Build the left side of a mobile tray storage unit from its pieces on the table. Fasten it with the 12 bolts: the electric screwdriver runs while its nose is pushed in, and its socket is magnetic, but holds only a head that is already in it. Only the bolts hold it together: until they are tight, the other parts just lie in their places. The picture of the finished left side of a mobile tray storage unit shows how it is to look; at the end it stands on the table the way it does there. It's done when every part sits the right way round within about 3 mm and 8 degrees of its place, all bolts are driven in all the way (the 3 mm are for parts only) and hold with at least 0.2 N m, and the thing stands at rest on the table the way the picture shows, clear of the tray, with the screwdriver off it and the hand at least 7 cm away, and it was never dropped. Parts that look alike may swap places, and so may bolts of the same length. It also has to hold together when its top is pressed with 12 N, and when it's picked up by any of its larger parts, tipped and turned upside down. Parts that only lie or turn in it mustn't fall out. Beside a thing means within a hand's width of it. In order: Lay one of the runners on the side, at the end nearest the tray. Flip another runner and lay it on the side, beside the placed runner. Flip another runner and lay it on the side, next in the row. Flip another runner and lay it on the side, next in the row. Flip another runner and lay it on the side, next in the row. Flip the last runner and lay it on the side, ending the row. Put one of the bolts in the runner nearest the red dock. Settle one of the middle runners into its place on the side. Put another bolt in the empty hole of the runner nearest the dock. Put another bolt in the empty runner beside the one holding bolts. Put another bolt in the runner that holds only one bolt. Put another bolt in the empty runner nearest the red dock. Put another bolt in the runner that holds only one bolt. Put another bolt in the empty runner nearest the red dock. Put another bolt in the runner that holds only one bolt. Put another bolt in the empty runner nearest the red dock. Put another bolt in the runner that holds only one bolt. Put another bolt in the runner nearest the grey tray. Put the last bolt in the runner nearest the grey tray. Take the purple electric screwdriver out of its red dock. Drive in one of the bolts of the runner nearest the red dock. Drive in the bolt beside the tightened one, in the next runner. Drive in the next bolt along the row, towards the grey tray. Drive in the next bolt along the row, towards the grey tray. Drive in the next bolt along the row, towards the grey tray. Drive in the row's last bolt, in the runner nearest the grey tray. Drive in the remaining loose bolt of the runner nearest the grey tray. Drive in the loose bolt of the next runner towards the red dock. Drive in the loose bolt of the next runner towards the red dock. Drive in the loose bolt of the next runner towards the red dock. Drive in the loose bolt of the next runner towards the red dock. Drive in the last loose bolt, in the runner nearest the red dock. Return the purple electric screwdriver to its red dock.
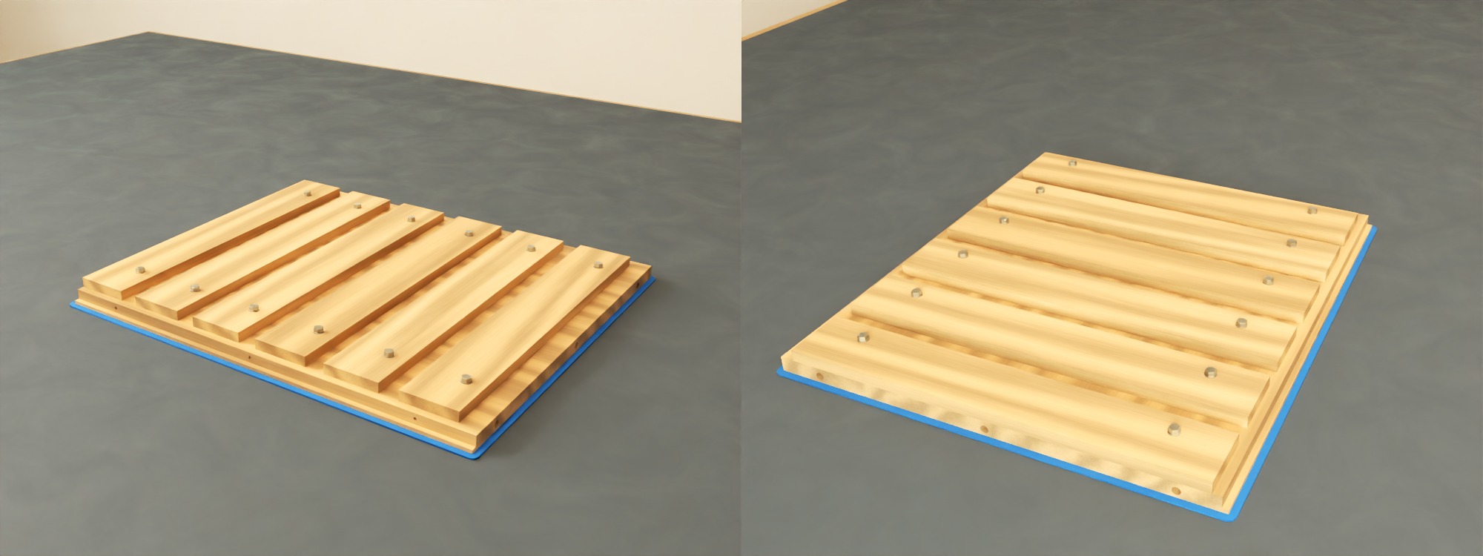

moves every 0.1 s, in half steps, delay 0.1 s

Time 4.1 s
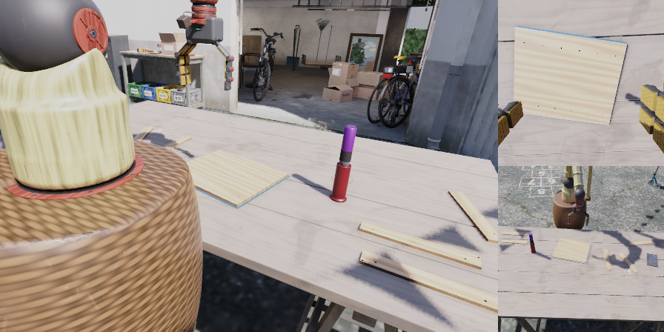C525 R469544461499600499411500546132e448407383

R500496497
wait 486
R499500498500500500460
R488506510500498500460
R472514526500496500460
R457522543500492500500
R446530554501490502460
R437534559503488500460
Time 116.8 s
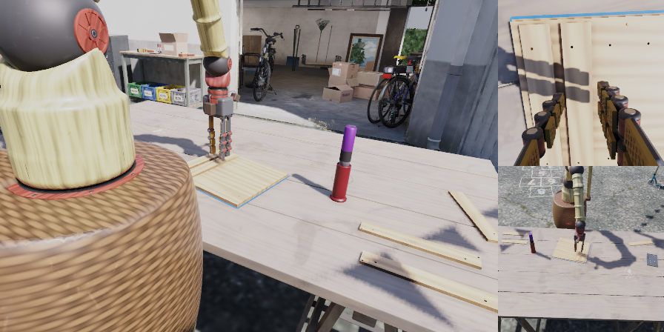C525 R476598483502600500579499439042e459444424

hold
hold
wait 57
R490496500500504500521
R473494504500508500500
R446492510500514500500
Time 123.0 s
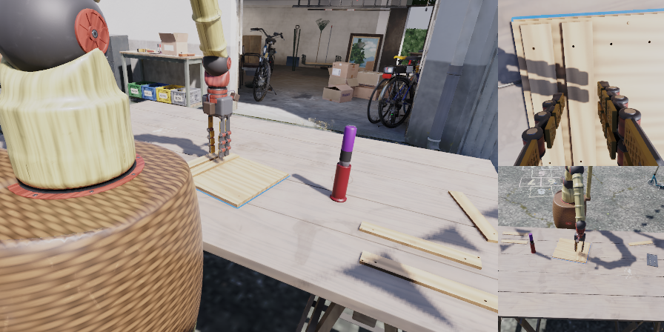C525 R476598483502600500578499438042e459443424

R417490516501520502500
R400490517501524502500
R399490513500526500500
R402490510500528500500
R404488512501528502500
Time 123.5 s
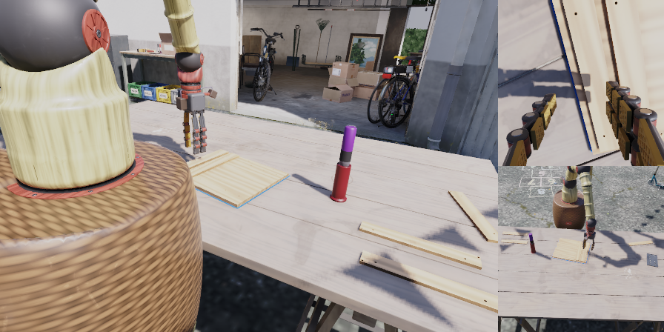C525 R452596488502600500564498423063e447442426

R403488514501526502500
R404488512500526503500
R401490511500528503500
R401490514501528502500
R399490515501526502500
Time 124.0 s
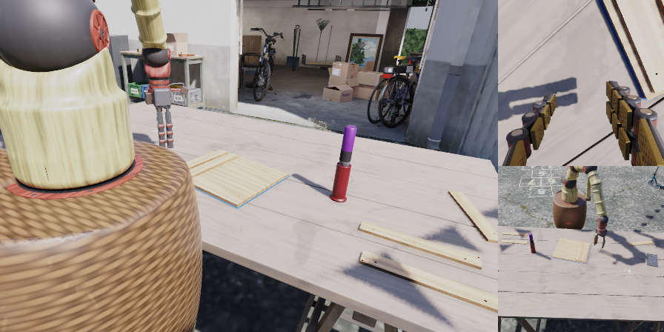C525 R426594492502600500542499409063e432442426

R399490515501526502500
R400492517501526502500
R401494514500526503500
R400494517500526503500
R400494517501528502500
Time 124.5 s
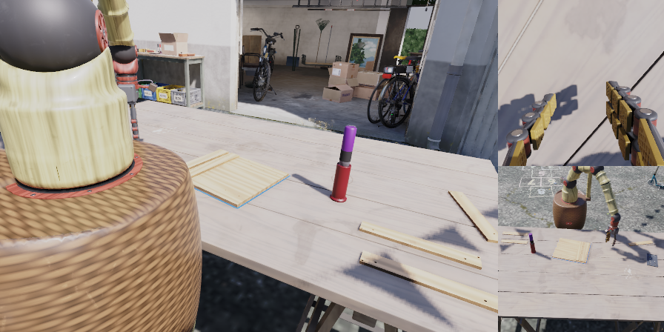C525 R401593496502600499521499402063e417445428

R399494515501528502500
R398494511501526502500
R398494514501526502500
R399492518501526502500
R403492517501526502500
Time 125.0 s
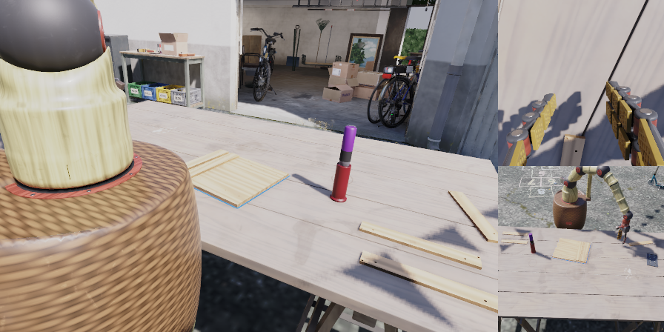C525 R371593501502600499493499400063e403452429

R411492511501524502500
R427492505501520502500
R451492504500514503500
R474494503
R490494500501502502500
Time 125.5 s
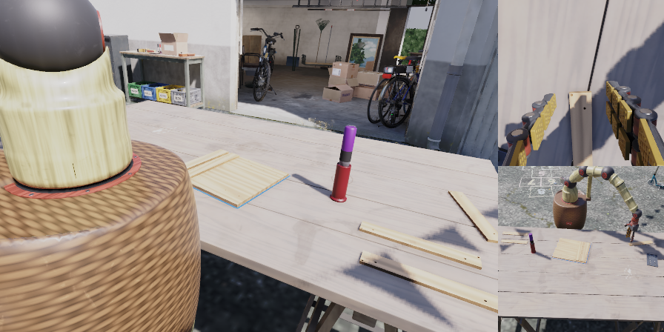C525 R352591504501600499476499403063e392458430

hold
hold
hold
hold
hold
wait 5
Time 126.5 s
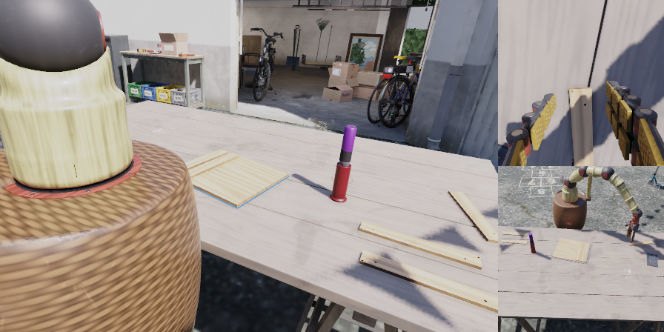C525 R351591504501600499475500403063e391459430

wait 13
R500498497500500500490
R499510498
R497524500
R496538501
R493544504
R494544499
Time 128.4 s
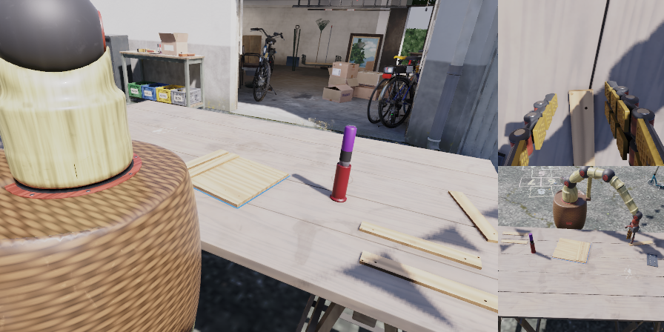C525 R350598505501600499475499403055e390463431

R497534500
R500524497
R500518497
R500510497
hold
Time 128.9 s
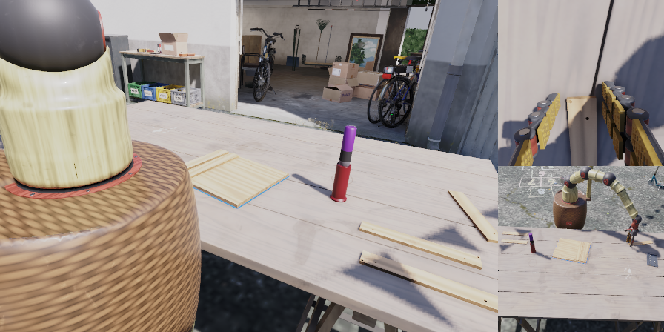C525 R349607505501600499475499403053e389470434

hold
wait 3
R500498497
R502500496
R502502496
R502502496
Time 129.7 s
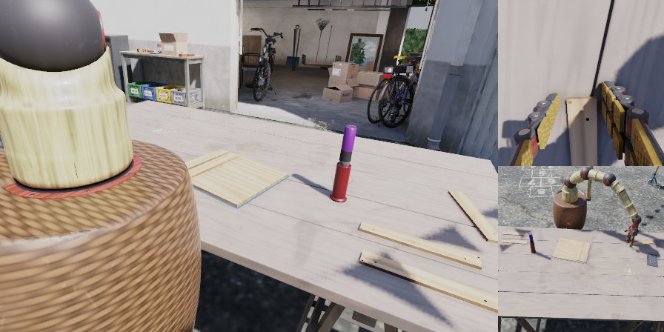C525 R349607505501600499475499403053e388471434

R500502497
R500502497
R500502497
R502500499
R500496497
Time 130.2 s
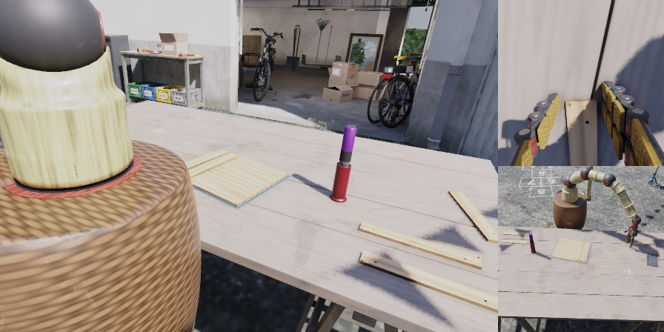C525 R349609505501600499475499403053e388472434

hold
hold
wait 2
R503496497
hold
R503496497500500500484
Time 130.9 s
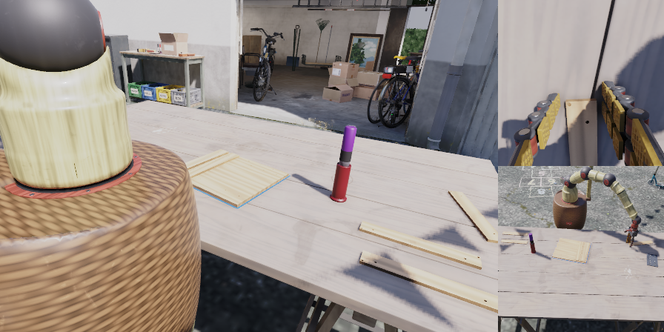C525 R349609505501600499475499403053e388472434

hold
R500496497
hold
hold
hold
hold
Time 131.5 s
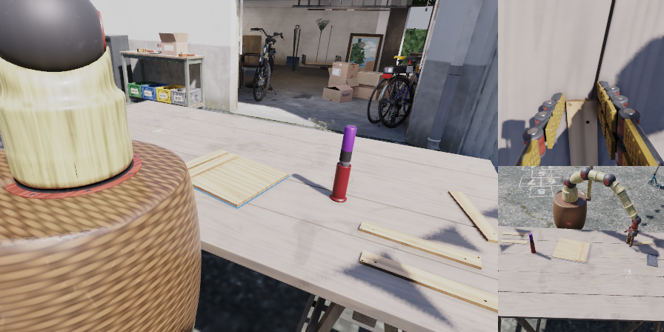C525 R349609505501600499475499403038e388472434

hold
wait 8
R500494497
R500482497
R500466497
R500450497
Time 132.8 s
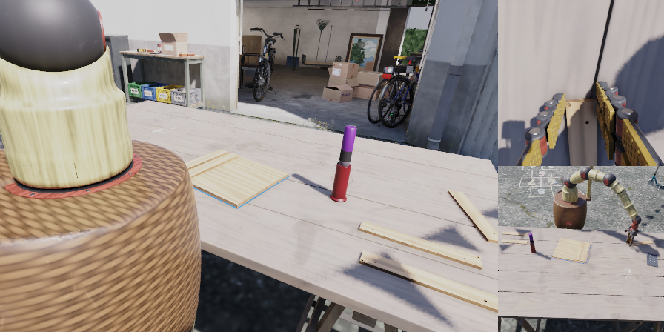C525 R349607505501600499475499403038e388471434

R501438494
R501420494
R500404497
R503394497
R503392497
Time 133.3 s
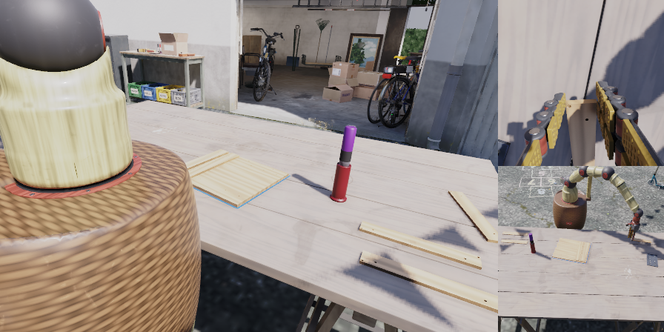C525 R349588504501600500475500403038e391459429

R502390499
R499392498
R496394498
R497394497
R503392495499504498500
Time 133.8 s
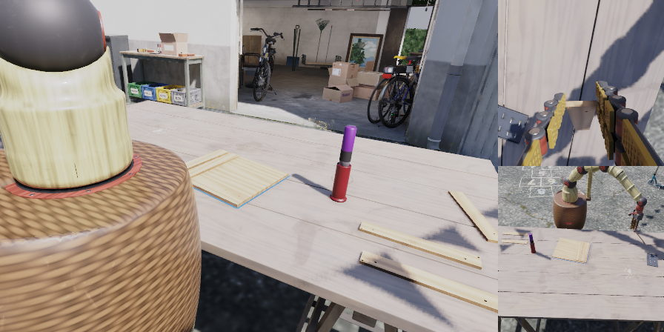C525 R349560504501600500475500403038e394444423

R511398488497508497500
R524418475498520494500
R536446462496530493500
R541472456494534489500
R544488456494536489500
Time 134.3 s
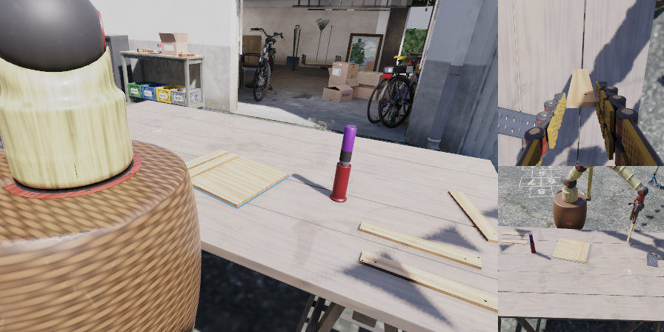C525 R354540499504600497460499408038e399433415

R544496456494538489500
R545496458494538489500
R544496459492536491500
R544498459492536491500
R547500459491536492500
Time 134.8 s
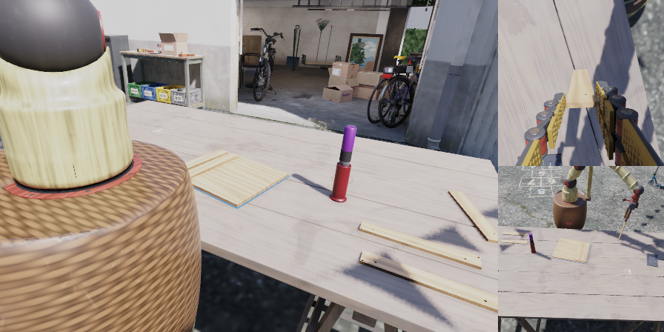C525 R366540488511599489432499427038e403428411

R547500459491536492500
R547498456489536493500
R544496453489536493500
R546496455489538493500
R546500455489536493500
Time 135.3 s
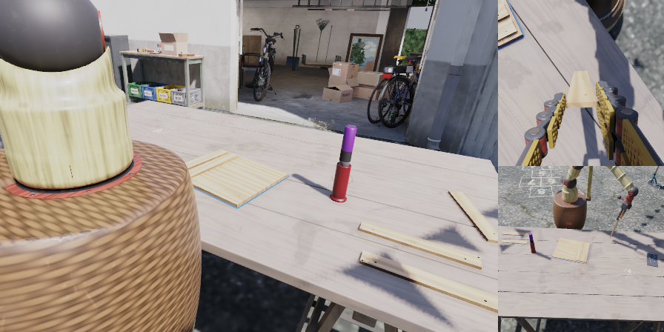C525 R377540477511597476411499454038e408424408

R547498459489536496500
R547498459487536497500
R548496458487536497500
R547496456487536497500
R547494456489536499500
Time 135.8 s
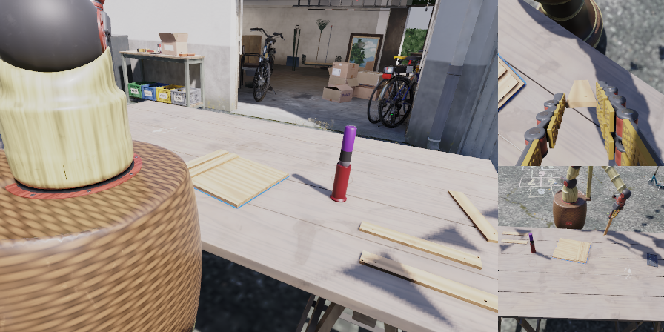C525 R390541467504593464401499486038e415421406

R548494458489536499500
R549498455489536499500
R550500454487536500500
R550498454488536502500
R545496458490536503500
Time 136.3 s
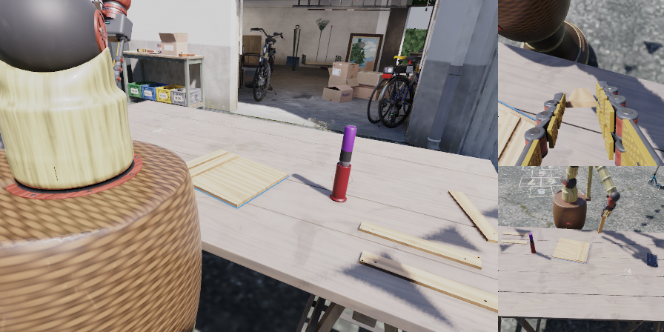C525 R402541456490589455402499520038e425418403

R536494465491530502500
R527496476493520501500
R514498489497510500500
R503498495
hold
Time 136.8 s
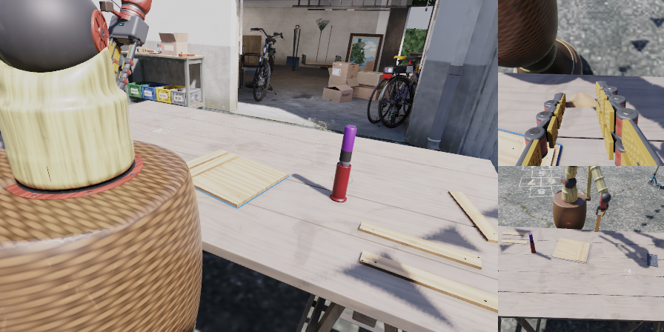C525 R409541450479586454408499539038e432416400

hold
hold
R503498497
R502512499
R500530500
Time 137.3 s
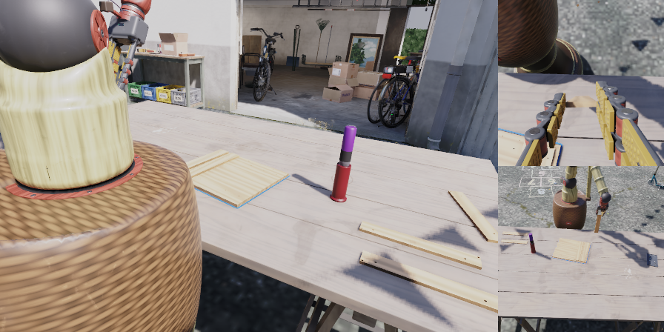C525 R409541450480586454408499539038e432416399

R508538522
R521536550
R531528573500500500500
R533520579
R533520579
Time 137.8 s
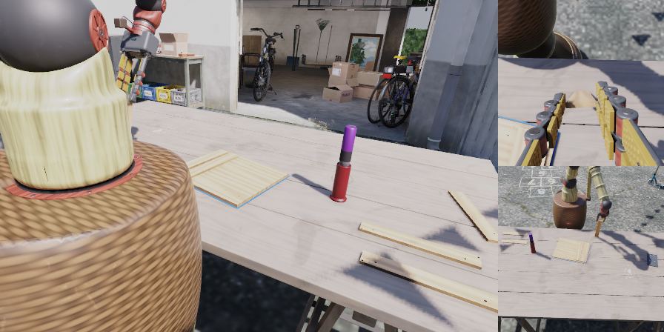C525 R414550462480586453408500539038e433423411

R532524577
R532530577
R532536577
R535542575
R537546568
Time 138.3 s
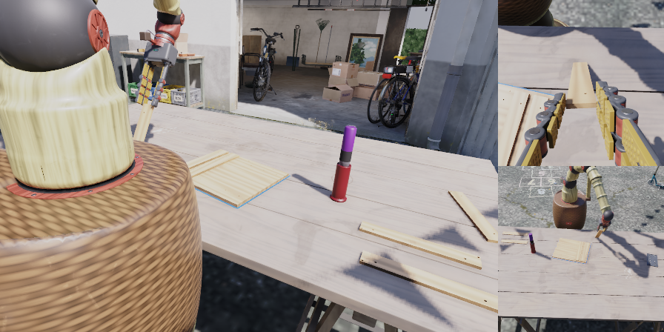C525 R422559484480586453408500539038e436438427

R535552565
R528560560
R524566555
R521568550
R519572542
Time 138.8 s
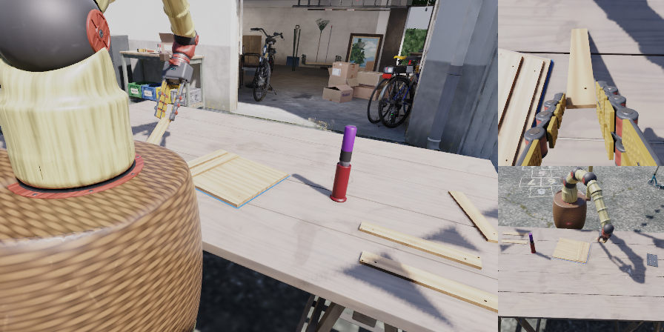C525 R430575501480586452408500539038e440458442

R515574534
R512570524
R505558516504500499500
R503548510
R501542507504500499500
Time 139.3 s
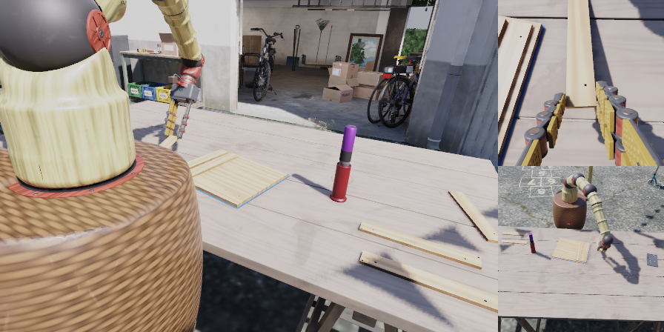C525 R433594509480586453408500539038e442477450

R502542506504500499500
R505542506506500498500
R504536505513500494500
R502526499524500491500
R498512494531500487500
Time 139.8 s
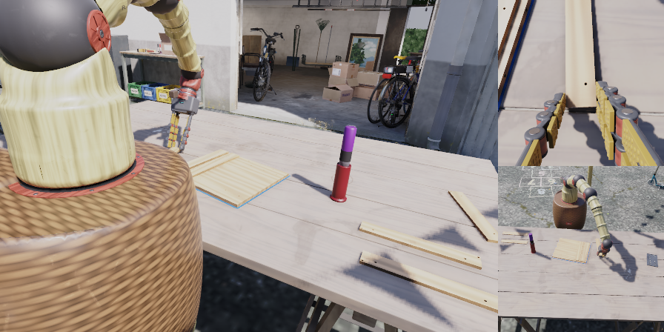C525 R434605511482588457408500539038e442484452

R498504491534500488500
R499502493535500486500
R502502493534500485500
R501502494531500485500
R501502494528500487516
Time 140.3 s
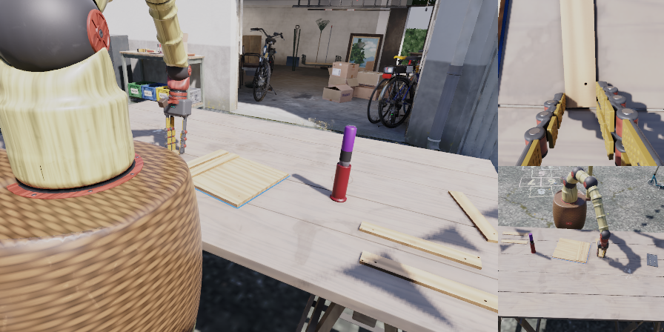C525 R434608510494599489408499539038e438466443

R499502496518500493500
R499500496
hold
hold
R500498497
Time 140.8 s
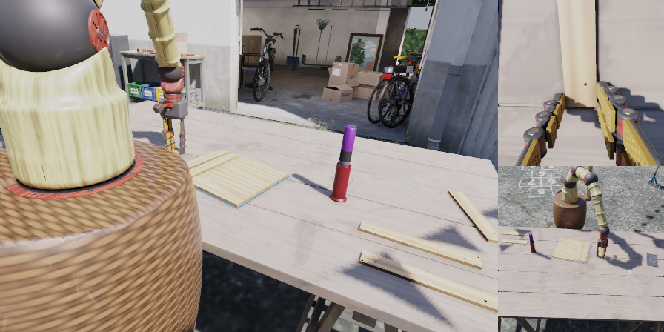C525 R433609509499600499408499539043e435461439

hold
hold
hold
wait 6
R500484497
R502468496500500500508
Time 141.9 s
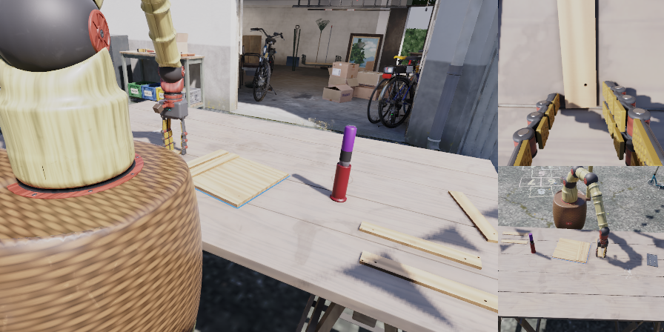C525 R433609509499600499408499539054e435461439

R495450481
R485444453
R471452430
R460468416
R458482410
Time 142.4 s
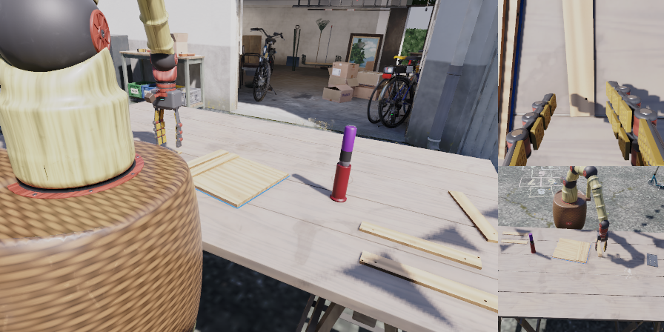C525 R429598499499600500408499539062e433449432

R462488407
R468490407
R472490415
R477492431
R482494453
